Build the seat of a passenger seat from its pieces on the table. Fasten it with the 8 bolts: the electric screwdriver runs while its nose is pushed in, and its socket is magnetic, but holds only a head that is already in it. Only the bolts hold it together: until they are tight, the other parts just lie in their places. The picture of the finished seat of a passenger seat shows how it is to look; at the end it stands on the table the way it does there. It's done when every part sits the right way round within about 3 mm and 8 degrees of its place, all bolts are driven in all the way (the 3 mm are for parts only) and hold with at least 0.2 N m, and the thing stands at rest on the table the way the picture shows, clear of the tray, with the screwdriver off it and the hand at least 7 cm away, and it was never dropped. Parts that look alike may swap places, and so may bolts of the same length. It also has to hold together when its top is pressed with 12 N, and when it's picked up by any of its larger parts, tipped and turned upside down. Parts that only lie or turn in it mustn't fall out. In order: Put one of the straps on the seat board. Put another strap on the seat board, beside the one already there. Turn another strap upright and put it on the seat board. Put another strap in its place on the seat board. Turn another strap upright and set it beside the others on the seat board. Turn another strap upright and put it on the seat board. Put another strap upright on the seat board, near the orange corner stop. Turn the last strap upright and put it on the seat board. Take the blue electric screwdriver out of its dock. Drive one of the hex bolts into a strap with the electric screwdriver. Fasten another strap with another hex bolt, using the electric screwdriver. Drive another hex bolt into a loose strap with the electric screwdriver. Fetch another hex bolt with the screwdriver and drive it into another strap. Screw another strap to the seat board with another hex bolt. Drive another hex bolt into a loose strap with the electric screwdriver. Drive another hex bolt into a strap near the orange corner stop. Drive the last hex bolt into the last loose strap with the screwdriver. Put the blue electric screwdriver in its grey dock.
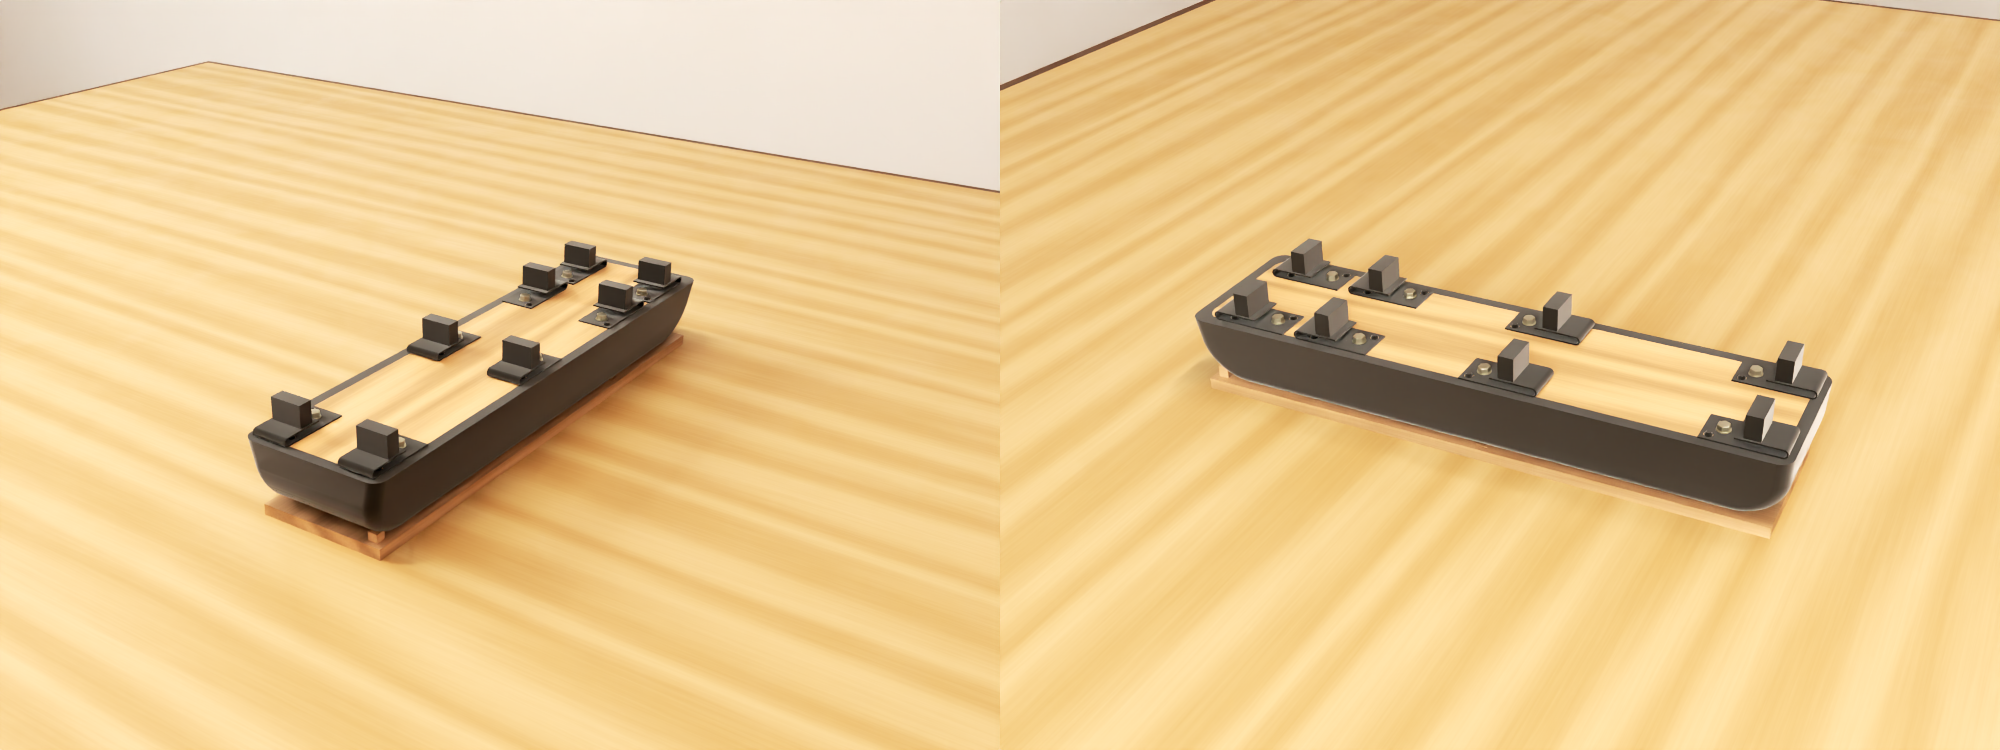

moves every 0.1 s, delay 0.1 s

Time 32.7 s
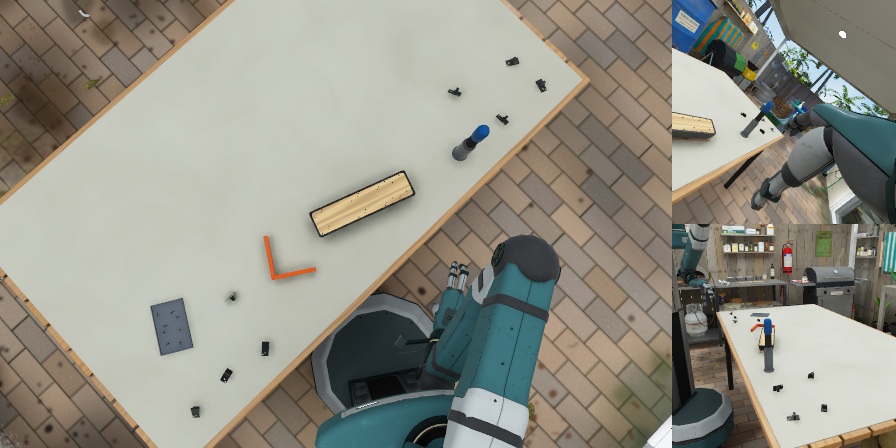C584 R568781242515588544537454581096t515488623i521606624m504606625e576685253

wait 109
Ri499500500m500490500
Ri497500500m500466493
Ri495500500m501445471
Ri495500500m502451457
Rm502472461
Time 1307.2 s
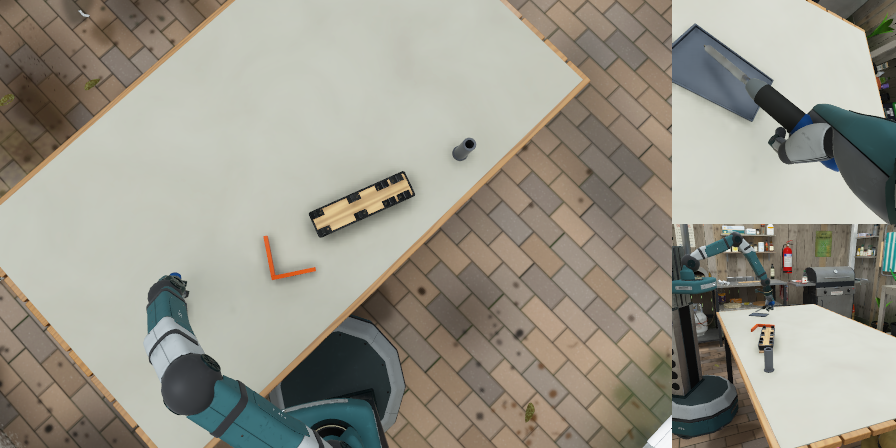C584 R399834242543590506411541520000t536563602i520535571m506537569e441702204

hold
hold
Ri501510486
hold
hold
hold
hold
hold
Rm500508485
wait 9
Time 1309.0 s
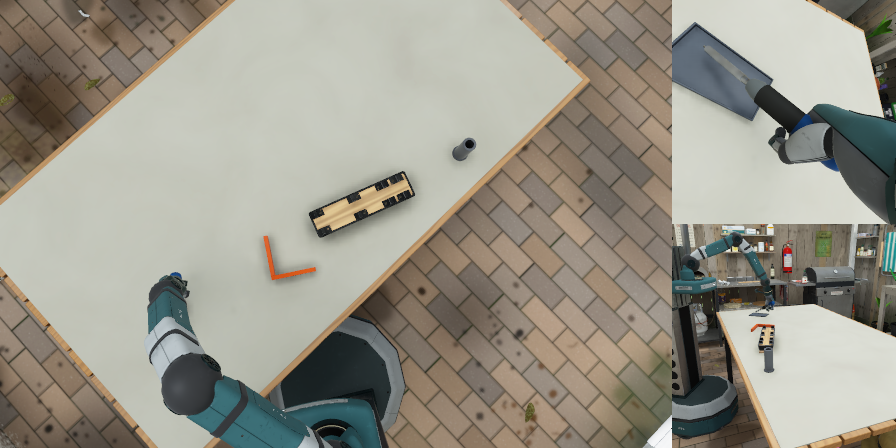C584 R399834242543590506411541520000t536563602i519535571m505537569e441702204

Rm501508485
Ri502510486
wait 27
R500496500
R503491501500500501500
R509484504502499502500
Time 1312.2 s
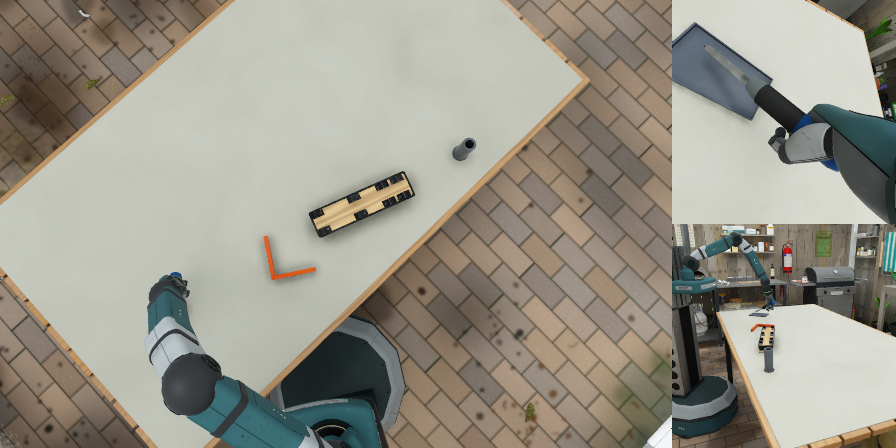C584 R399833243543590506411541520000t536563602i520535571m506536569e441702204

R517478507504499503500
R526474510506499504500
R533473513507498504500
R538475516509498504500
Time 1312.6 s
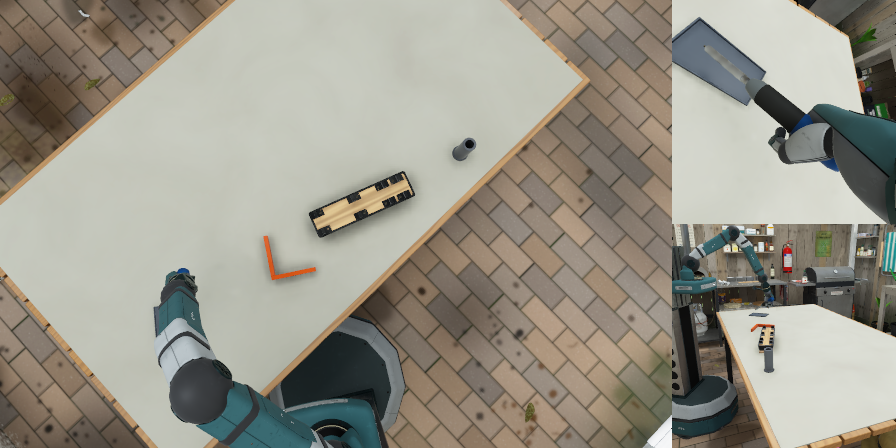C584 R408824247539591513409535521000t536563602i520535571m506536569e448693203

R541478518510499504500
R542480518511499503500
R543481519512499503500
R544481519512499502500
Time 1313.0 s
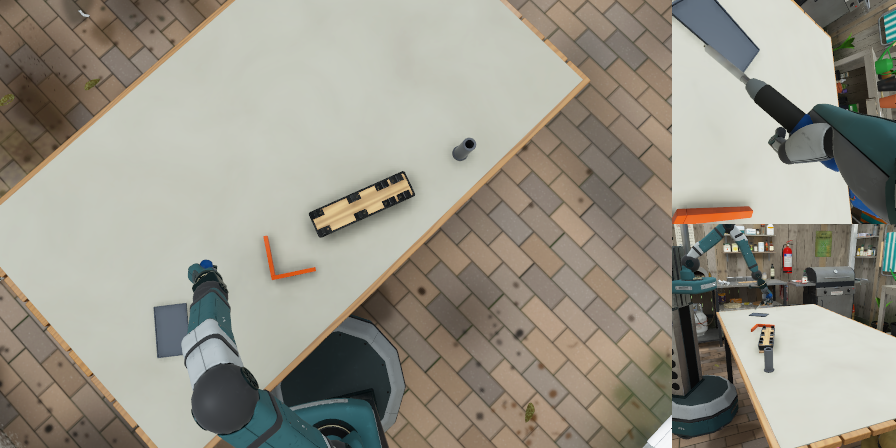C584 R425815255533590529407527525000t536563602i520535571m506536569e459682203

R545481519512500501500i501510487
R544481519512500500500
R543480519512501499500m500509486
R543480520513501498500
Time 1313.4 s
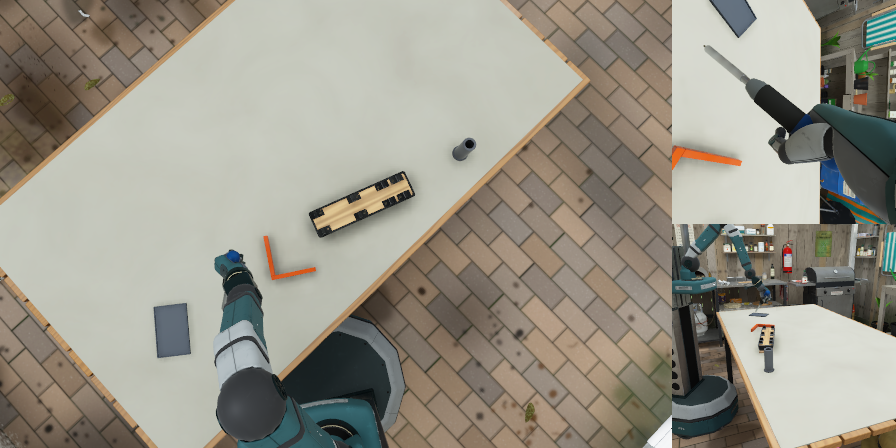C584 R443807264533583545407521529000t536563602i519535571m506537569e470675203

R543481521513501497500
R543482521513502497500
R543481521513502496500
R544481520513502495500
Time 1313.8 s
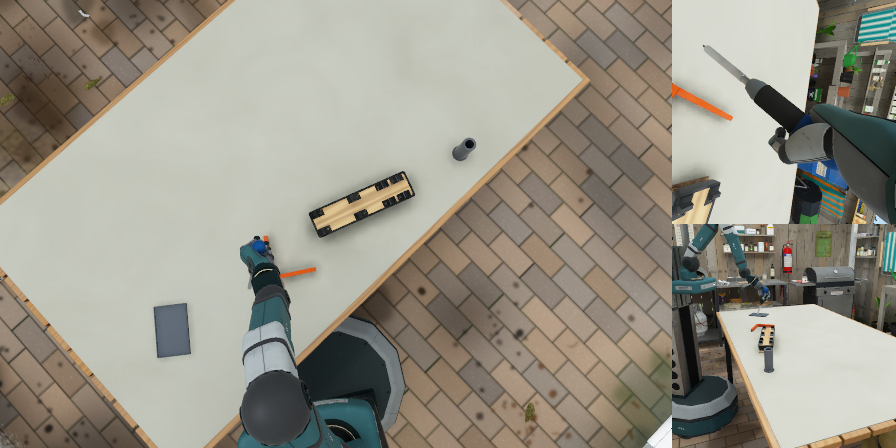C584 R461798273537571560408518535000t536563602i519535571m505537569e480672202

R544481520513503494500
R544482520513503494500
R544482520513503493500i502510487m501508486
R544483520512503492500
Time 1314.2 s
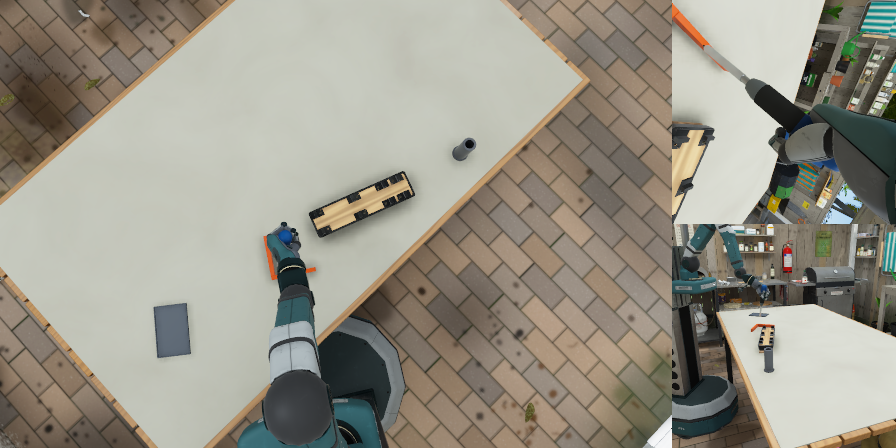C584 R480790282545554571411518542000t536563602i519535571m505537569e488670203

R544485521512504491500
R541491520511504491500
R537498518510504492500
R530505513508503493500
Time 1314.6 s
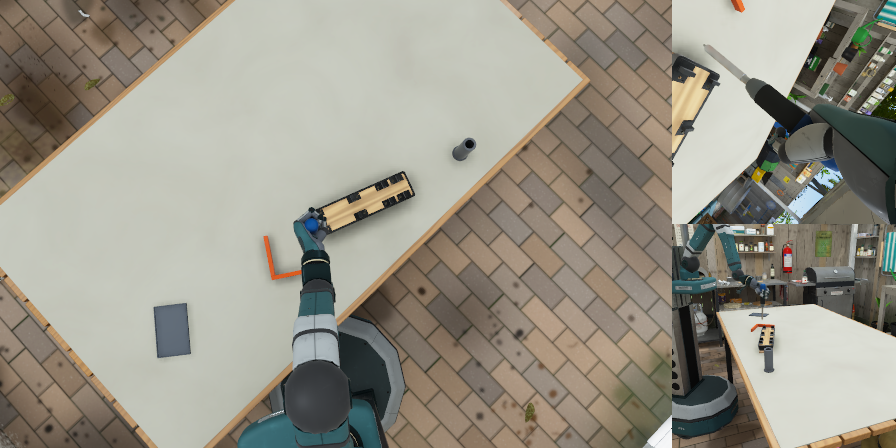C584 R497784290555535576416521550000t536563602i520535571m506537569e495672206

R521512509506502495500
R512513505503501497500
R505509503
R501504501
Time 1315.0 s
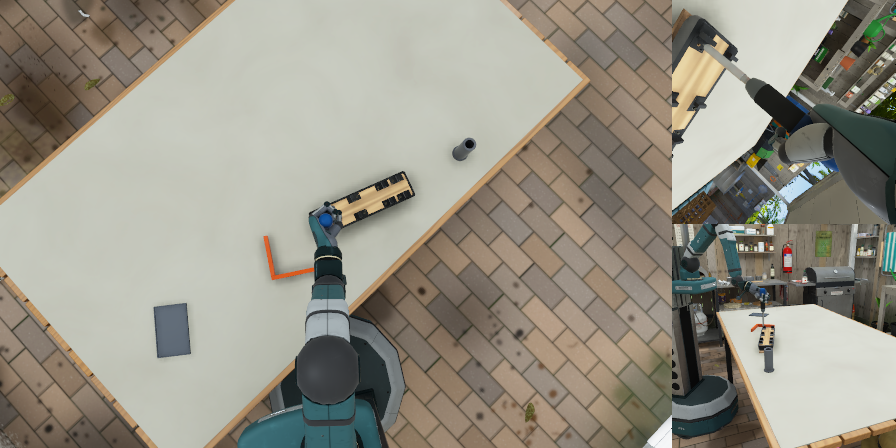C584 R505788294559525577419523554000t536563602i520535571m506537569e498679214

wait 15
Ri501510486
hold
hold
hold
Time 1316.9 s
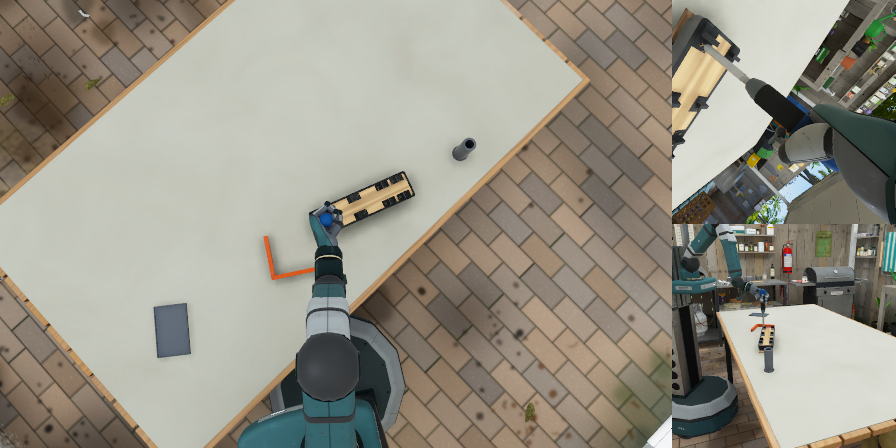C584 R505789294559525577419523554000t536563602i520535571m506537569e498680215

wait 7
Ri502510487
hold
hold
hold
hold
hold
Rm500508485
hold
hold
hold
hold
hold
hold
R500500500
R500501501
R500503502
R500505503
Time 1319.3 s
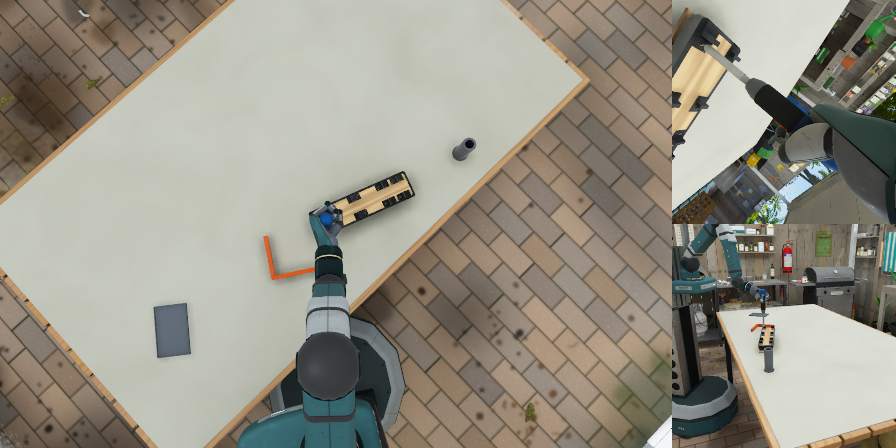C584 R505789294559525577419523554000t536563602i520535571m505537569e498680216

R500505502
R499504501
R499503500
R499502500
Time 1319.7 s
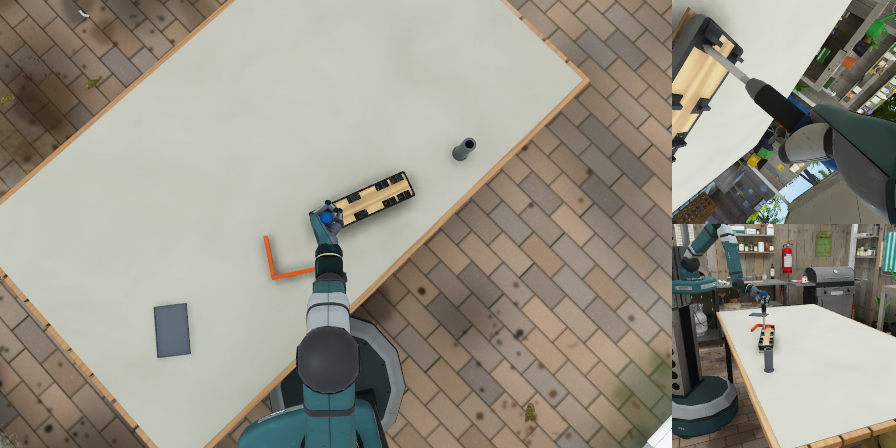C584 R505791295559525577419523554000t536563602i520535571m505537569e498682217

R500501500
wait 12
Rm501509486
hold
hold
hold
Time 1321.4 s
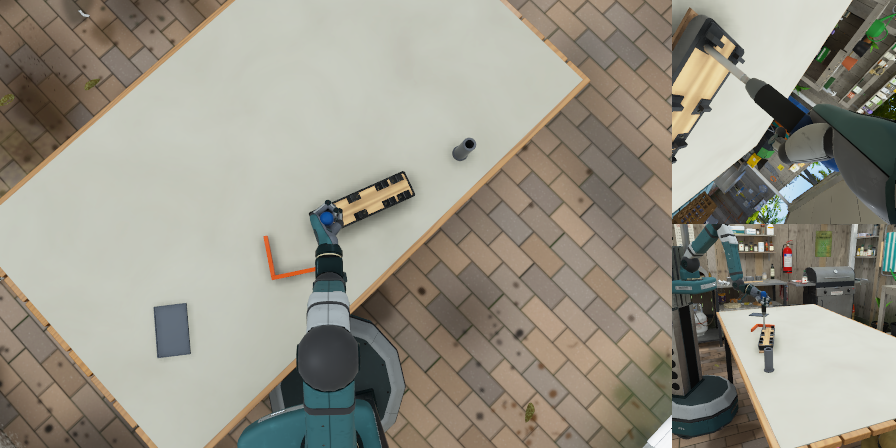C584 R506792295559525577419523554000t536563602i519535571m506537569e498683218

hold
Ri501510486
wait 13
Rm500508485
Ri502510487
hold
hold
hold
hold
hold
hold
hold
R500500500i501510487
R500501501
hold
R500501500
R498501498
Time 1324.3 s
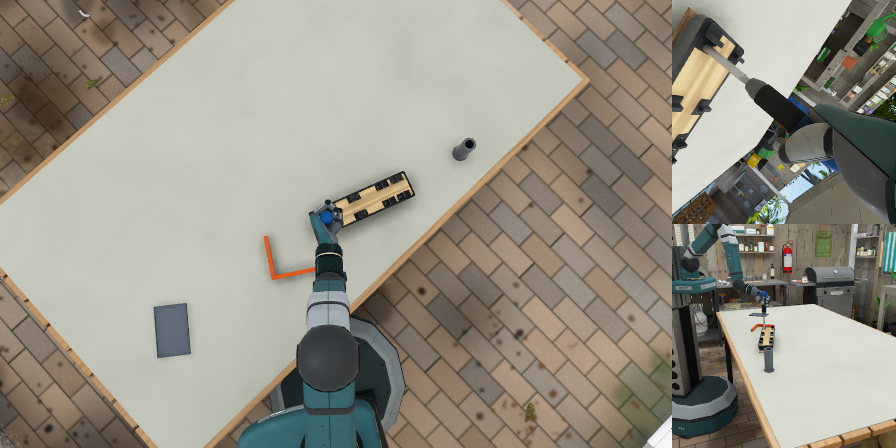C584 R505792296559526577419523554000t536563602i519535571m505537569e498683218

R497501496
R503500499500500500500
R508499504500502500500m501509486
R501500506500500501500
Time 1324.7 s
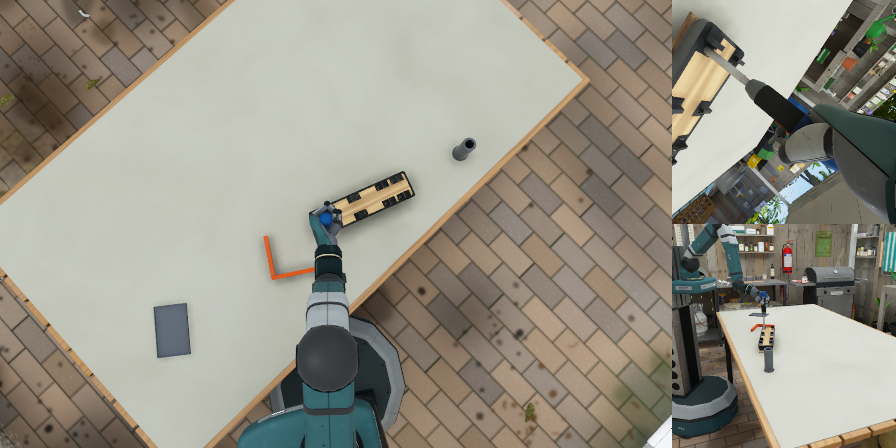C584 R505792295559526577419523554000t536563602i519535571m505536569e498683218

R493500504500498500500i502510487
R496500497500499500500
R503499492500501500500
R506500499
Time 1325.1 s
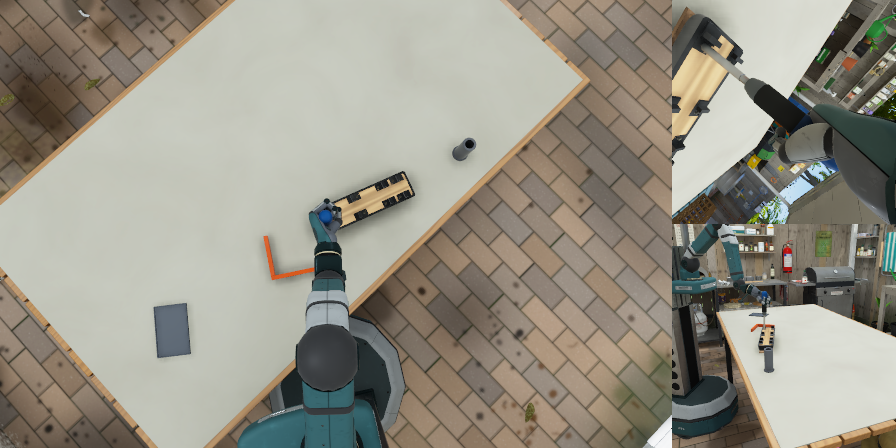C584 R505792296559526577419523554000t536563602i520535571m505537569e498683218

R503500507
R500500505
R498500498
R499502496
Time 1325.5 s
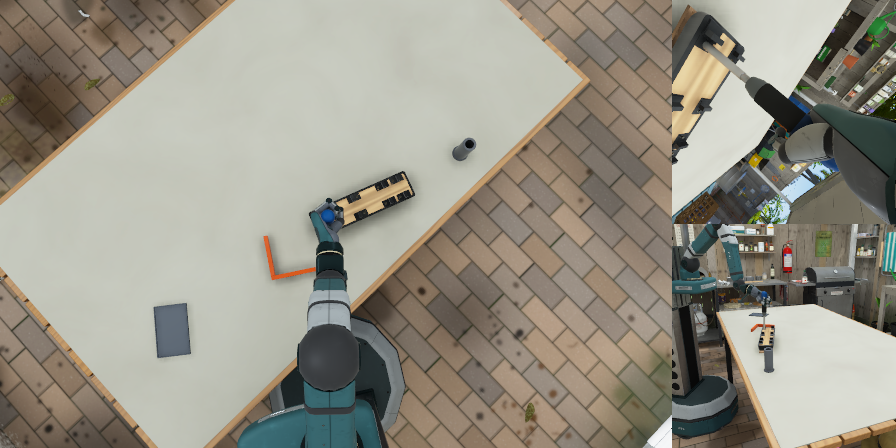C584 R506792296559526576420523555000t536563602i520535571m506537569e499683218

R500503499
R501504501
R501504501
R501504501
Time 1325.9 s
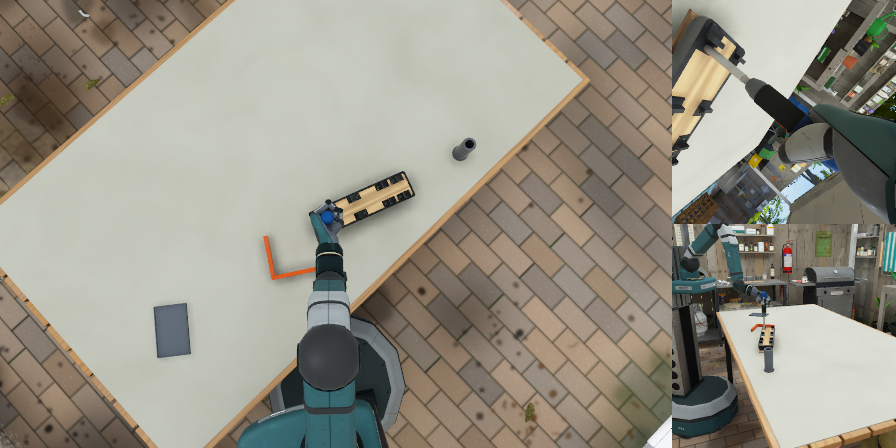C584 R506793296559526576419523555000t536563602i520535571m506537569e498683218

R501505500
R501505500
R501505500
R501506500
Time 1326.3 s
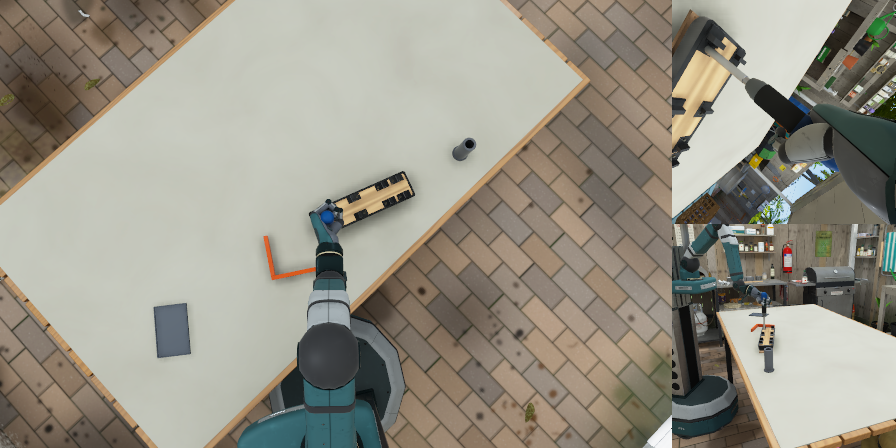C584 R506794296559527576419523555000t536563602i520535571m505537569e498684219

R501506499
hold
hold
R502506500
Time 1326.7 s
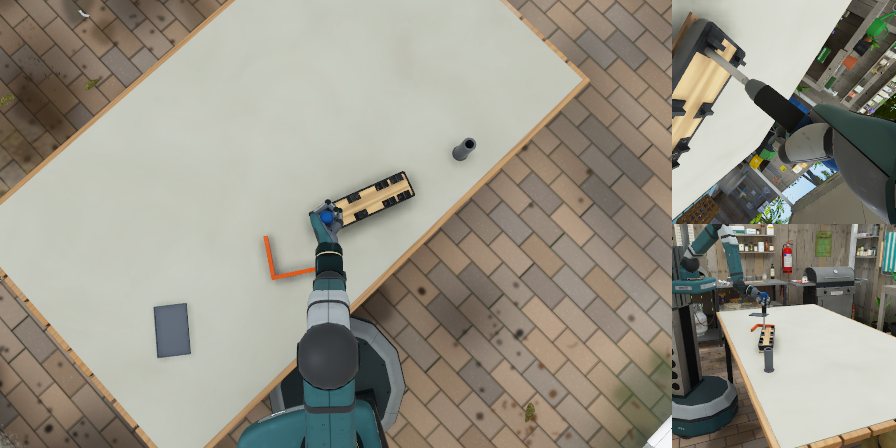C584 R505794296559527576419523554000t536563602i520535571m505537569e498684219

hold
hold
hold
hold
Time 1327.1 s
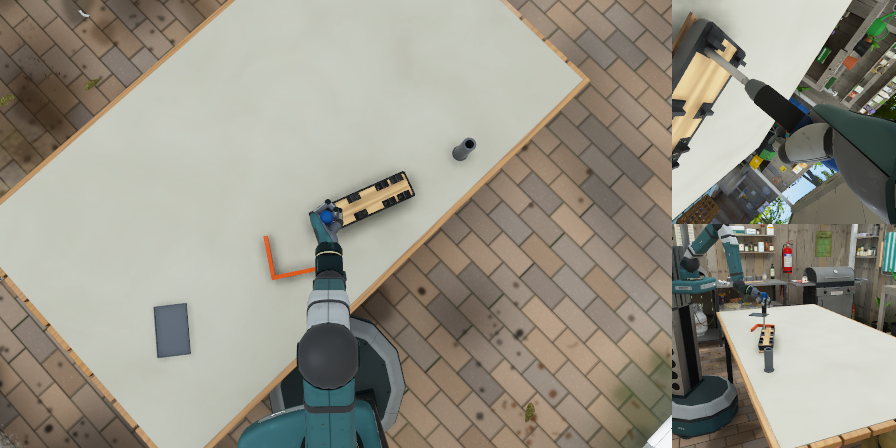C584 R505794296559527576419523554000t536563602i520535571m505537569e498684219

hold
hold
hold
hold
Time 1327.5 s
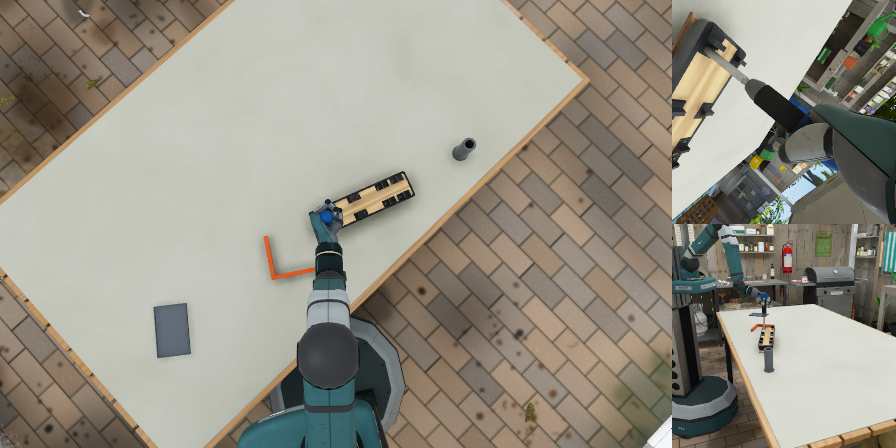C584 R505794296559527576419523554000t536563602i520535571m505537569e498684219

hold
hold
hold
hold
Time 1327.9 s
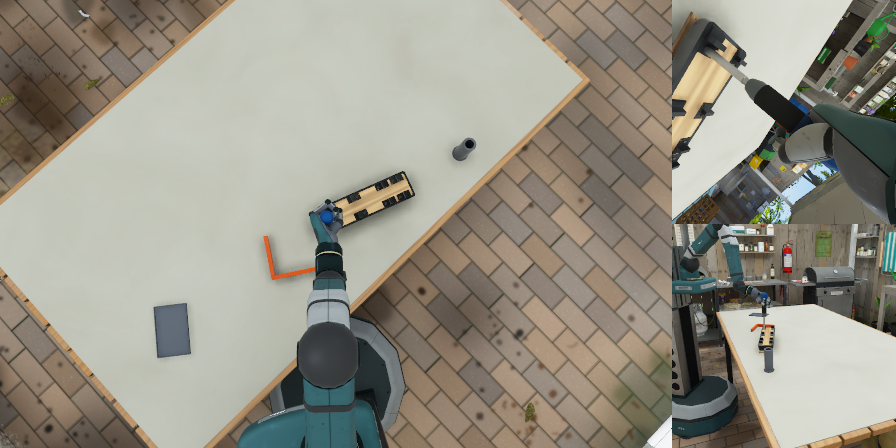C584 R505794296559527576419523554000t536563602i520535571m505537569e498684219

hold
hold
hold
hold
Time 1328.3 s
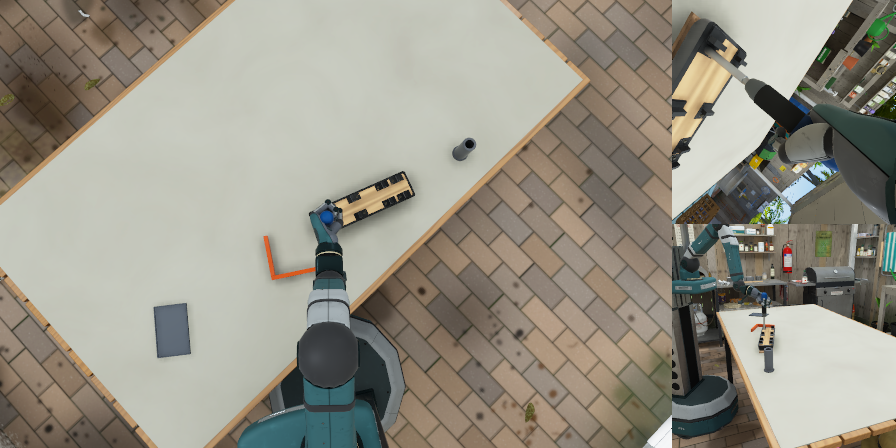C584 R506794296559527576419523554000t536563602i520535571m505537569e498684219

hold
hold
Rm501508485
hold
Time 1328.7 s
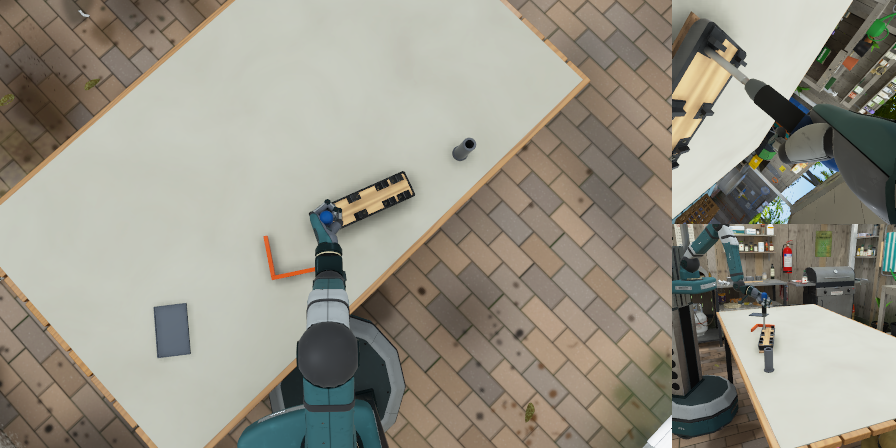C584 R505794296559527576419523554000t536563602i519535571m505537569e498684219

hold
hold
hold
hold
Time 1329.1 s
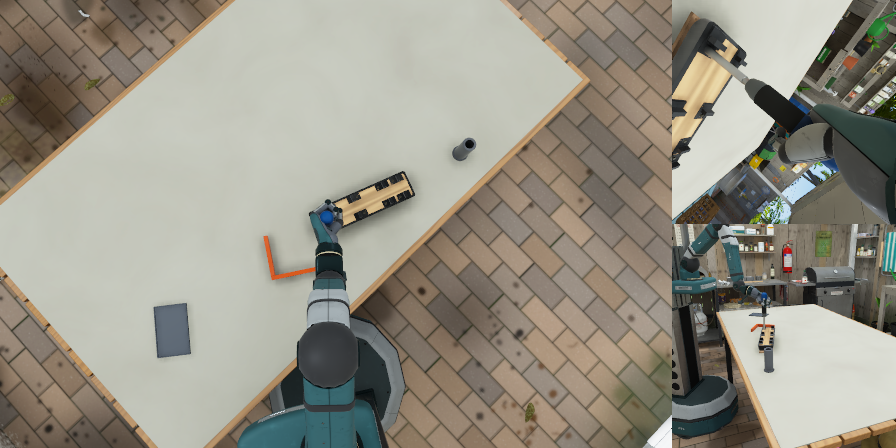C584 R506794296559527576419523554000t536563602i520535571m505537569e498684219

hold
hold
hold
hold
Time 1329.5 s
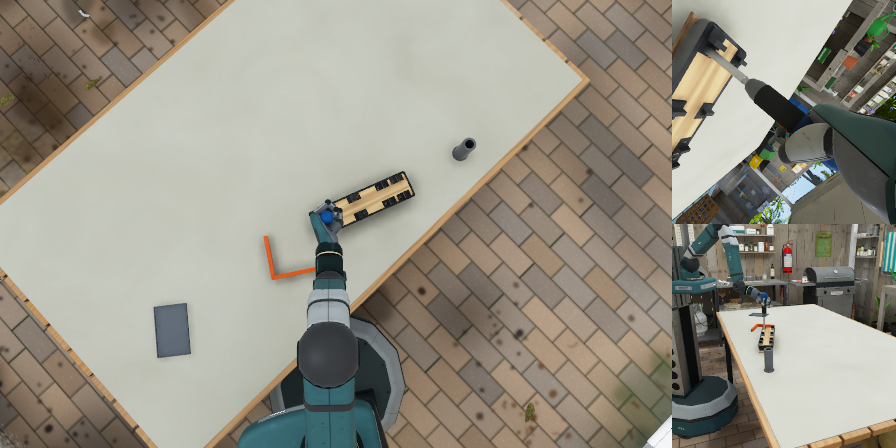C584 R506794296559527576419523554000t536563602i520535571m505537569e498684219

R502503499
R502502498502500499500
R501500498
R500498498502500500500
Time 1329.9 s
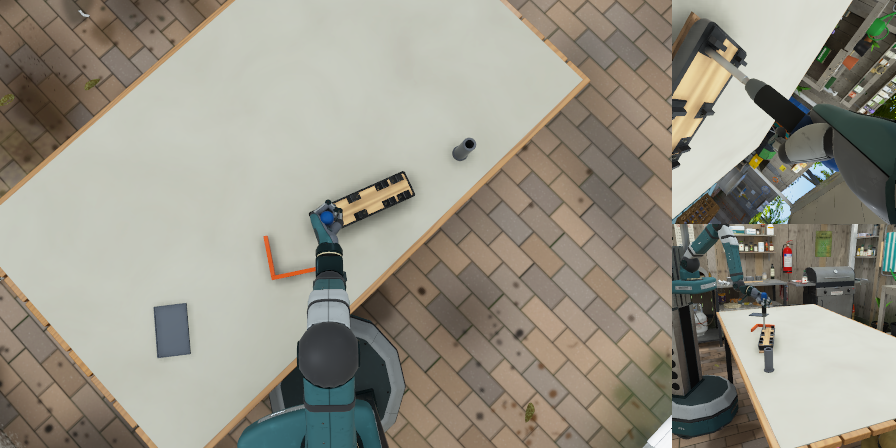C584 R506794296559527576419523555000t536563602i520535571m505537569e498684219

R502498498501501501500i502510486
R506500498500502503500
R511502501498505506500
R516504503495507509500
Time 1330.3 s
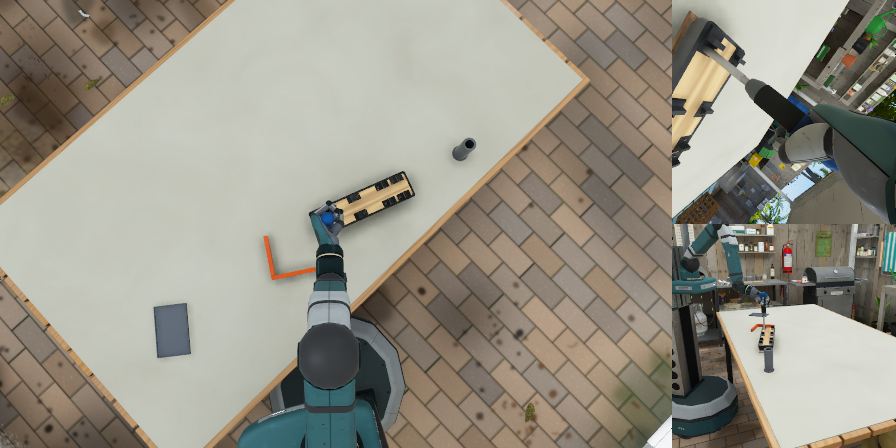C584 R506793295560527576420521556000t536563602i520535571m505537569e499684219

R518506505494508511500
R519507505494509511500
R519508504493509511500
R518509504493509511500
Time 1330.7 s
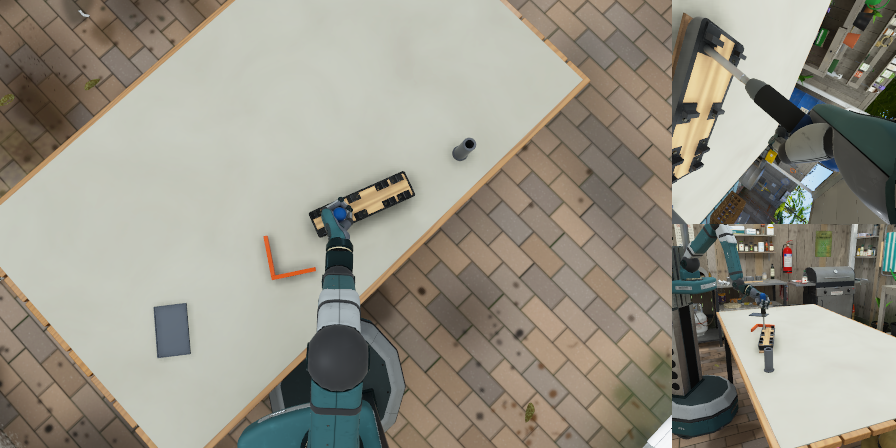C584 R514796296563541566424514563000t536563602i520535571m505537569e502683218

R517509503493509510500
R515508503493508509500
R510503502495505507500
R504496501497503503500
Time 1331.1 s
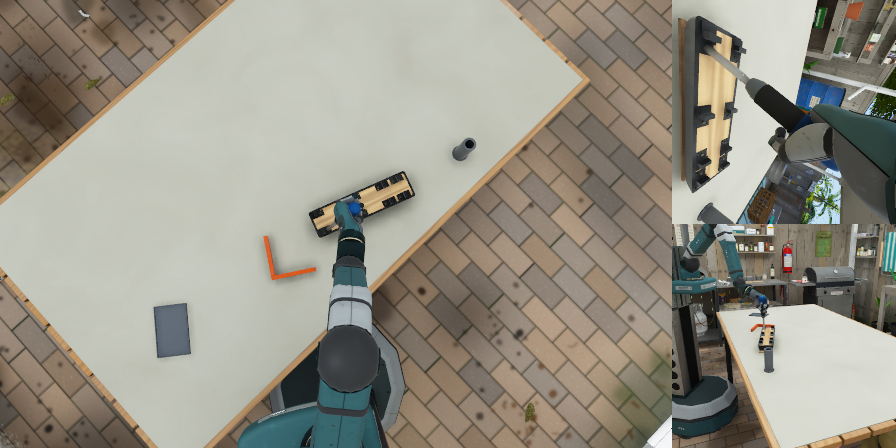C584 R522801297563557553431511572000t536563602i520535571m506537569e506683218

R498487499500499500500
R494482498502497498500
R494484499503497498500
R495489500502498498500
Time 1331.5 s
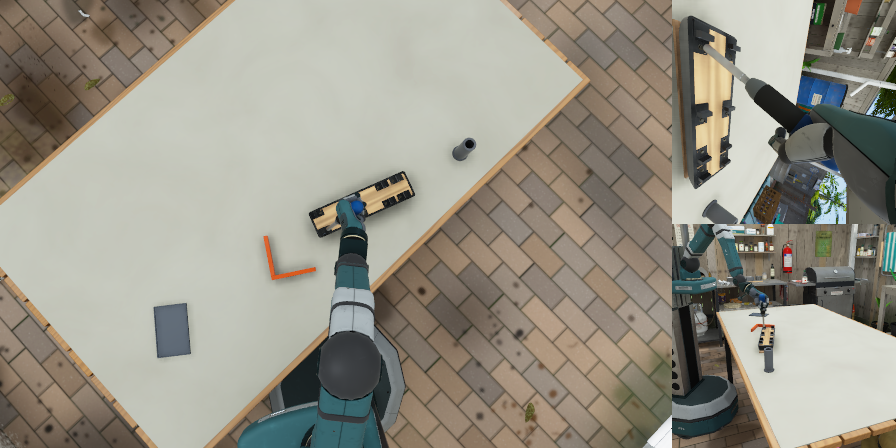C584 R522797297563557552431511572000t536563602i520535571m506537569e506680215

R497494501
hold
hold
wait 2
R499499499
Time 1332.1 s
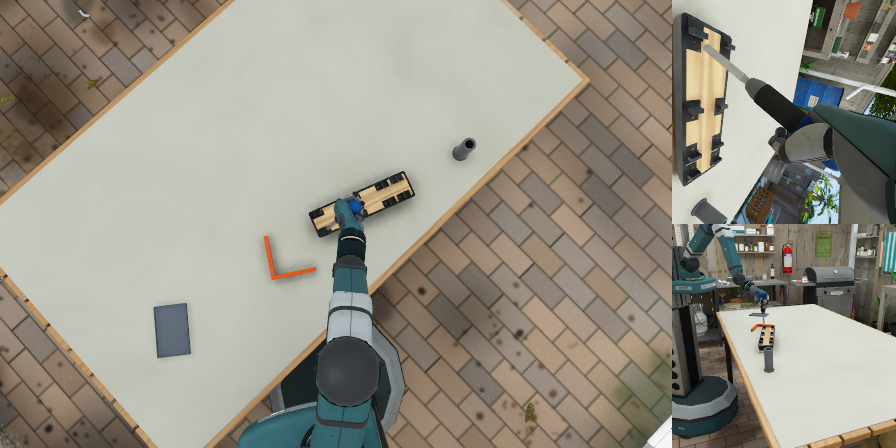C584 R521794297564555554430511571000t536563602i520535571m506537569e505679214

hold
hold
hold
hold
hold
hold
hold
Ri501510487
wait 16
Rm500508485
hold
hold
hold
Ri502510486
hold
hold
Rm501508485
hold
hold
hold
hold
hold
hold
hold
hold
hold
hold
R494498500500499501500
R489495500500497500500
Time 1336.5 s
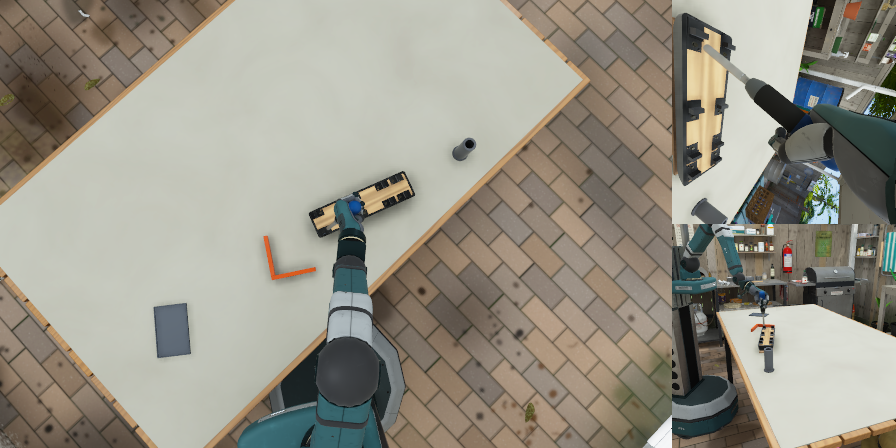C584 R521794297564555554430511571000t536563602i520535571m505537569e505678214

R479491501500495499500
R469487502501493499500
R460484503501491499500
R455483504501489498500
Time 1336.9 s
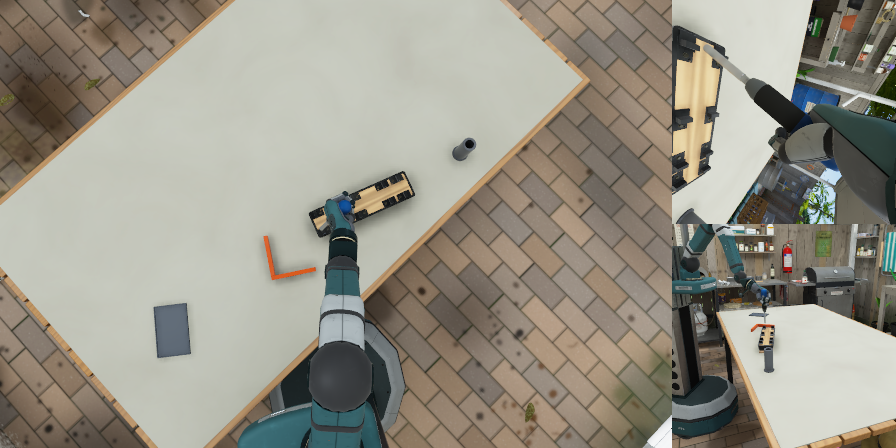C584 R513791298561553559426511566000t536563602i520535571m505537569e502676212

R452483504502489498500
R451484504502489498500
R450483504502489498500
R449483504502489499500i502510487
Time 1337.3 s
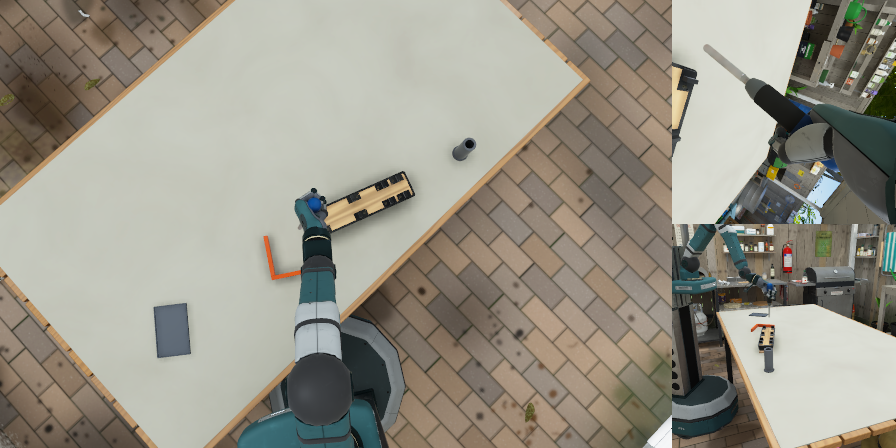C584 R493784300553549570417513554000t536563602i520535571m505537569e494673208

R448485503502489499500
R448488503502489498500
R448490502502489498500
R448491502502489498500
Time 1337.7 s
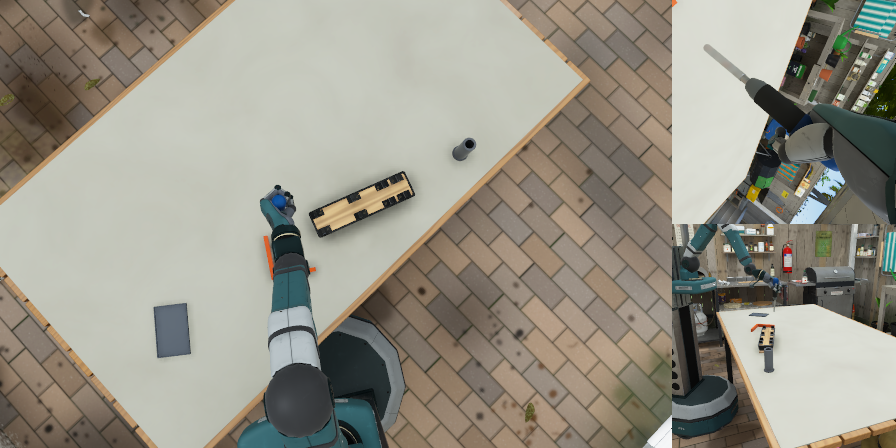C584 R472777302542544579410514541000t536563602i520535571m506537569e487672205

R447491501502489499500
R447491502503490499500
R448492503503490499500
R448494503502490498500
